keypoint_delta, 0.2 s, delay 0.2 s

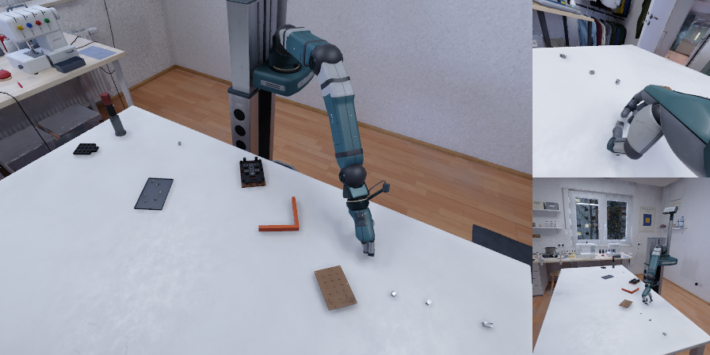R 344 769 465, 43 90 -10, -23 0 -97, 12, tips 17 28 106, 17 66 108, 7 44 74. Base. Camera 780, 1 71 70, 100 -2 0

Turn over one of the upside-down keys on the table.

R499505496t500500500i500500500m500500500
